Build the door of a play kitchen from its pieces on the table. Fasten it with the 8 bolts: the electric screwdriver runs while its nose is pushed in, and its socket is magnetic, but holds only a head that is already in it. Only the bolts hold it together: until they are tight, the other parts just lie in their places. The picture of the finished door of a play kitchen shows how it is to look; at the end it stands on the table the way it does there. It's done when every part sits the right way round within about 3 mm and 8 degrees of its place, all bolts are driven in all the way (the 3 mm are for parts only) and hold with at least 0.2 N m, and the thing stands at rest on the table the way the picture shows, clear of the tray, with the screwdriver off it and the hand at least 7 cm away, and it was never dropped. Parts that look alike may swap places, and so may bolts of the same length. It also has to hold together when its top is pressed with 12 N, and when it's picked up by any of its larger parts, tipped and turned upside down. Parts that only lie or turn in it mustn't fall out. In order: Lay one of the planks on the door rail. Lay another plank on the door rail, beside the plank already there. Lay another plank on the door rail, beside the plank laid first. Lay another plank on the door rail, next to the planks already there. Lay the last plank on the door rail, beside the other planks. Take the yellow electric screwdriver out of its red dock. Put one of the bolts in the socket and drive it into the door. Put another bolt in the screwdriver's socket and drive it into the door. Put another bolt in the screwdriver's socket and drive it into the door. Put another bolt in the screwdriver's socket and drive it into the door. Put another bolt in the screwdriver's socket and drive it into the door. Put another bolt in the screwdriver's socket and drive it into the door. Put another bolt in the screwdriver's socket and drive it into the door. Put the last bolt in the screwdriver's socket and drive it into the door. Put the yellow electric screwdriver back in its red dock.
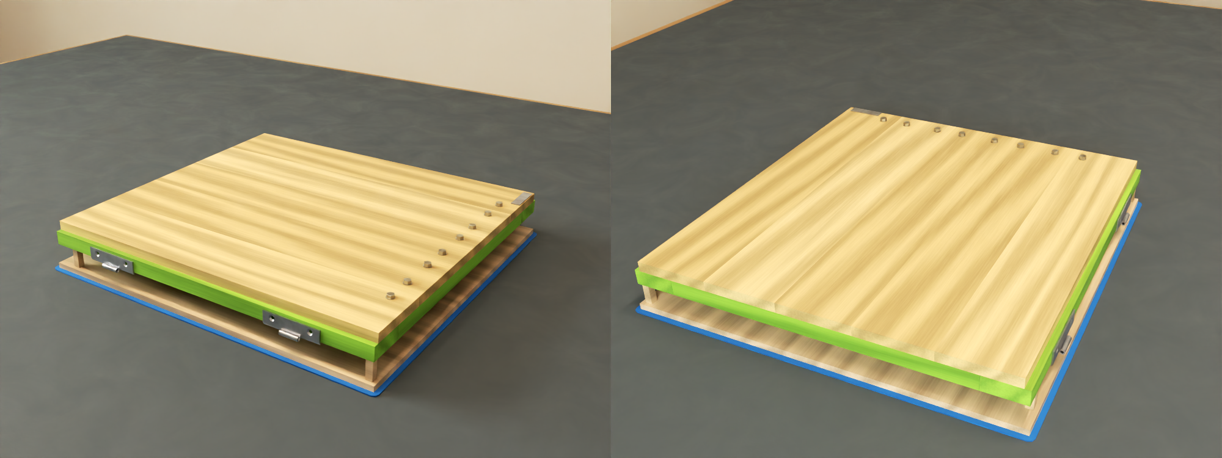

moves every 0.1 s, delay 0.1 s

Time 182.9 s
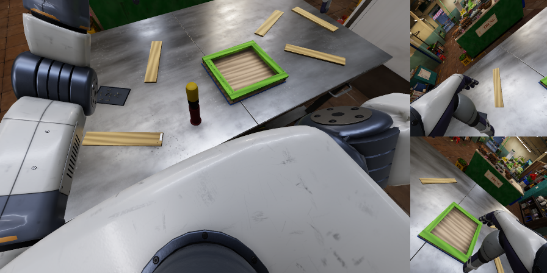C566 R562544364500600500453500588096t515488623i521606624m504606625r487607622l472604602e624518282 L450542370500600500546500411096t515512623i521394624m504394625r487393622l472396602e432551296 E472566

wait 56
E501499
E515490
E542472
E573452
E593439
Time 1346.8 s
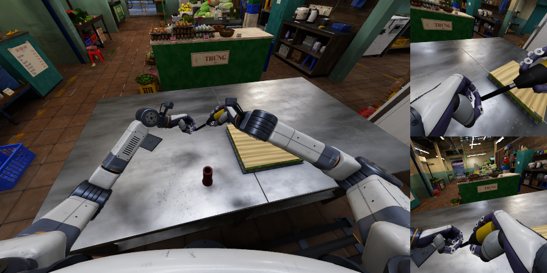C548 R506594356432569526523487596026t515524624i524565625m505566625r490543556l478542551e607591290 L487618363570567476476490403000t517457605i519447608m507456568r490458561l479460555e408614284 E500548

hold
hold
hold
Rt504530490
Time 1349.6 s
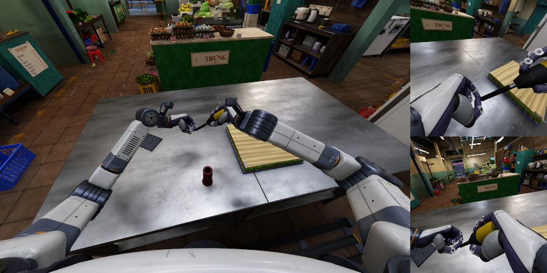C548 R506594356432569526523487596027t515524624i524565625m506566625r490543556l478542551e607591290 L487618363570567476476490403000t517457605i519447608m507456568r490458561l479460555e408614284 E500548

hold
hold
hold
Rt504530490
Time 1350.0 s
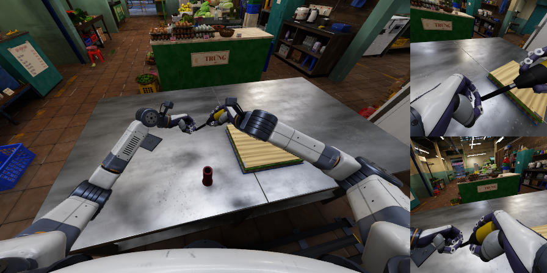C548 R506594356432569526523487596027t515524624i524565625m506566625r490543556l478542551e607591290 L487618363570567476476490403000t517457605i519447608m507456568r490458561l479460555e408614284 E500548

hold
hold
hold
hold
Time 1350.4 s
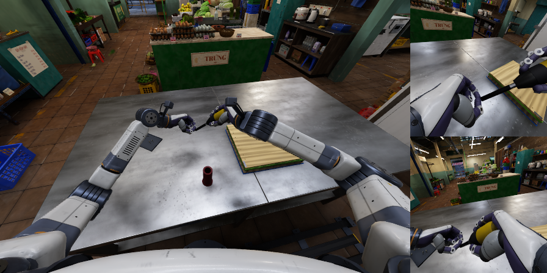C548 R506594356432569526523487596027t515524624i524565625m506566625r490543556l478542551e607591290 L487618363570567476476490403000t517457605i519447608m507456568r490458561l479460555e408614284 E500548

hold
Lr500500499
Rt505530489
hold
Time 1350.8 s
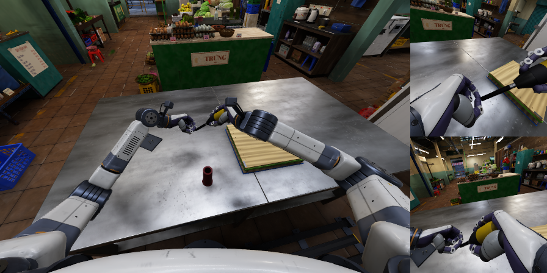C548 R506594356432569526523487596027t516524624i524565625m506566625r490543556l478542551e607591290 L487618363570567476476490403000t517457605i519447608m507456568r490458561l479460555e408614284 E500548

Lt501497499i501505498
Rm499489496 Lt501498499i501504498
Rt504530490
hold
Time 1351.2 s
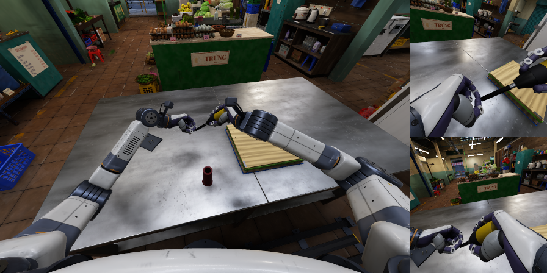C548 R506594356432569526523487596027t516524624i524565625m506566625r490543556l478542551e607591290 L487618363570567476476490403000t517457606i519447608m507456568r490458561l479460555e408614284 E500548

hold
Lr500500501
Rt503530490
hold
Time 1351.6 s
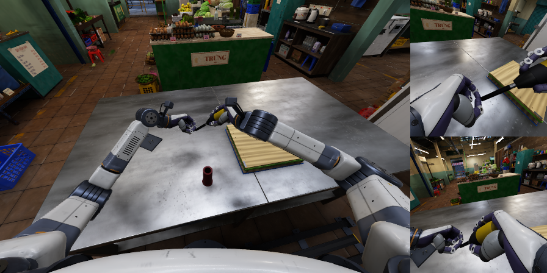C548 R506594356432569526523487596026t516524624i524565625m505566625r490543556l478542551e607591290 L487618363570567476476490403000t517457606i519447608m507456568r490458561l479460555e408614284 E500548

hold
hold
L502499499r500500499
L501500500i501505498l500500499
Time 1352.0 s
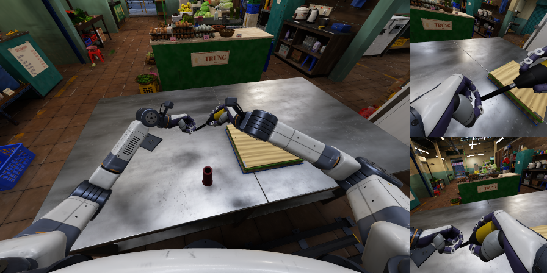C548 R506594356432569526523487596026t516524624i524565625m505566625r490543556l478542551e607591290 L487618363570567476476490403000t517457606i519447608m507456568r490458562l479460555e408614284 E500548

L500501500m500500499r500500498
L499502500i501504498m500500498r500500498l500499498
L497503500i500503498
L496504501t500499500i500502499
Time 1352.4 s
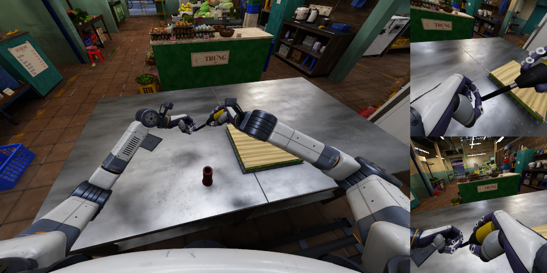C548 R506594356432569526523487596027t516524624i524565625m505566625r490543556l478542551e607591291 L487619363570567476476491403000t517458606i520448608m507456567r490458559l479459554e408614283 E500548

L495506502m499500501r500500501l500501501
L495507502m499500502r500500502l500501502
Rt503530490 L502498499m500500503
Ll500500502
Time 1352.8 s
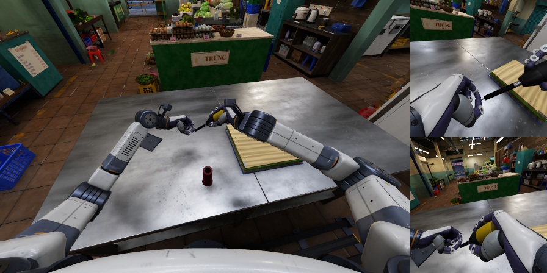C548 R506595356432569526523487596027t516524624i524565625m505566625r490543556l478542551e607591291 L485621364570567476476491403000t517458606i519448608m506456568r490459561l478460555e408614283 E500548

Rt502530490 Lr500501501
Lm500500501
hold
hold
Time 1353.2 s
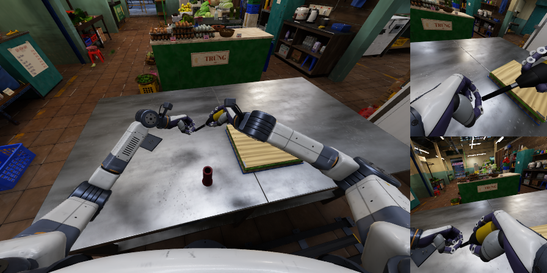C548 R506595356432569526523487596027t515524624i524565625m505566625r490543556l478542551e607591291 L486620363570567476476491403000t517457606i519448608m507456570r490459562l478460556e408614283 E500548

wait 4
L498501500
L495503501
L494505502
L494505502
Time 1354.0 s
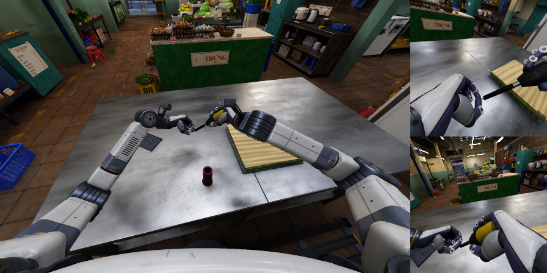C548 R506594356432569526523487596027t515524624i524565625m505566625r490543556l478542551e607591291 L485621364570567476476491403000t517458606i519448608m507456570r490459562l478460556e407614283 E500548

L494505502
L495505502
L497504501
hold
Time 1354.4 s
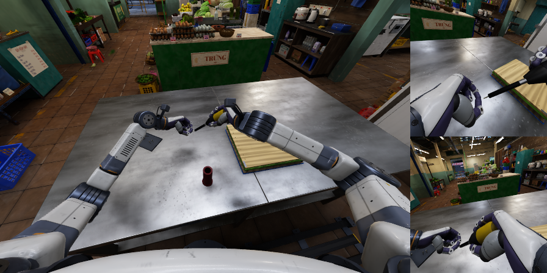C548 R506595356432569526524487596027t515524624i524565625m505566625r490543556l478542551e607591291 L483623364570567476476491403000t517458606i519448608m507456570r490459562l478460556e407614282 E500548

L499500500
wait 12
Ri497487496
hold
hold
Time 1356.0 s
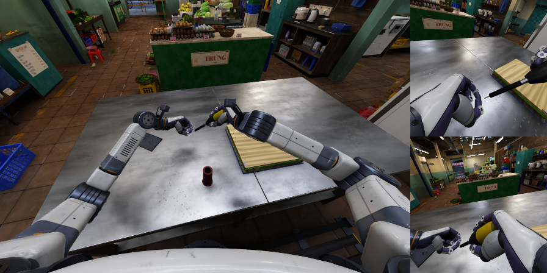C548 R506595356432569526524487596027t515524624i523565625m505566625r490543556l478542551e607591291 L482623365570567476476491403000t517458606i519448608m507456570r490459562l478460556e407614282 E500548

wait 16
Ri499487496
hold
hold
hold
hold
hold
hold
hold
hold
hold
hold
hold
Ri497487496
hold
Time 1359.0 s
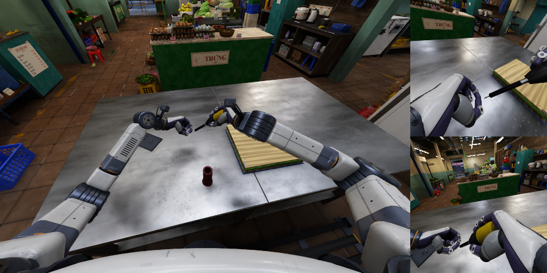C548 R506595356432569526524487596027t515524624i524565625m505566625r490543556l478542551e607591291 L482623365570567476476491403000t517458606i519448608m507456570r490459562l478460556e407614282 E500548

hold
Ri498487496
Rm501488496
hold
hold
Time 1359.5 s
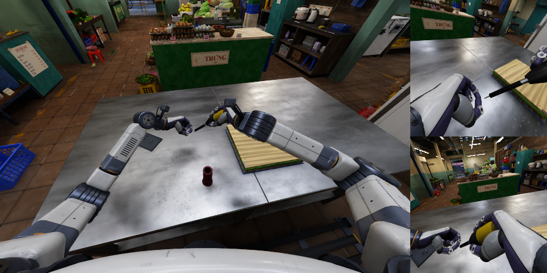C548 R506595356432569526524487596027t515524624i523565625m506566626r490543556l478542551e607591291 L482623365570567476476491403000t517458606i519448608m507456570r490459562l478460556e407614282 E500548

hold
hold
Rm500488495
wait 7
R504496498 L490502502500498501500t501501500i500500499m500500501r500500501
R508492496500499499500 L478504505500497502500t500505500i499496499m500500502r500500502l500500501
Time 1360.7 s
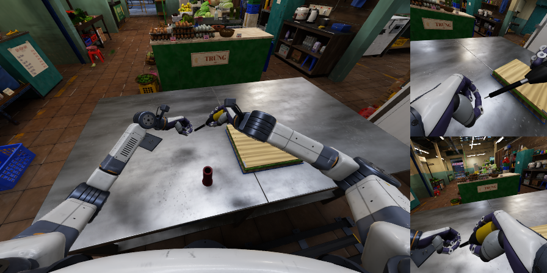C548 R506594356432569526524487596027t515524624i523565625m506566626r490543556l478542551e607591290 L481623365570568477477490403000t517458606i519448608m507456570r490459562l478460556e406614282 E500548

R513492495499498496500 L474506506500493505500t500508501i499493500m500501503l500500502
R515495494498496493500 L478506505500488508500t500508501i499493500m500500502r500500502
R517499494498495492500 L483506504500485510500m500500502r500500502
R517500494498495491500 L484506504500484510500r500500502l501501502
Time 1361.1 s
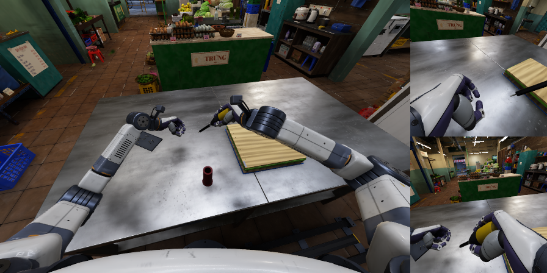C548 R513593353437575522518487598027t515524624i523565625m506566626r490543556l478542551e613586288 L472626368566574487493489401002t518466606i518440608m507457573r490460565l478460558e402613279 E500548

R516501494497495491500 L484506505500485510500
R515501494497494491500 L484506505500485510500
R515502494498494491500 L484507505500485510500
R516501494498495490500 L485507505500484510500
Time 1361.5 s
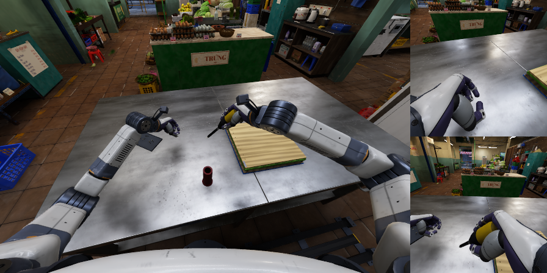C548 R519594351446583514508488599027t515524624i523565625m506566626r490543556l478542551e617581286 L464629370556583500517489402003t518466606i518440608m507457574r490460566l479461560e400614278 E500548

R516501493498495490500 L485506505500484510500
R514501493498495491500i498488496 L485505505500485511500
R514501493498495491500 L485505505498485510500
R515500494498494490500 L485504506497484510500
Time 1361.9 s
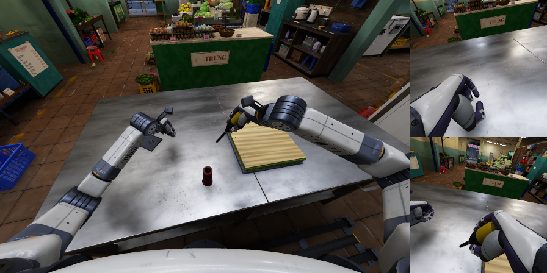C548 R525595348455589509501490600027t515524624i523565625m507566626r490543556l478542551e620577285 L458632373543589510537493407003t518466606i518440608m507457574r490460566l479461560e402614278 E500548

R516499494499494490500 L484502507496485509500
R516499494499495491500 L485500507495485509500
R516499493499495491500e508488494 L485500507494485509500
R515500493499495491500 L484499508494484509500
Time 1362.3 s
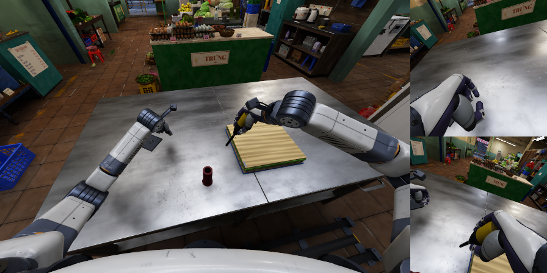C548 R533596345469595504491493599027t515524624i523565625m507566626r490543556l478542551e623572282 L450632376527595512560493420003t518466606i518440608m507457574r490460566l479461560e407612285 E500548

R515499494500495490500 L484500508494484508500
R515499494500495490500 L484500507494485508500
R515498494500494491500 L485500506494485508500
R515499493500494491500 L485499507494485508500
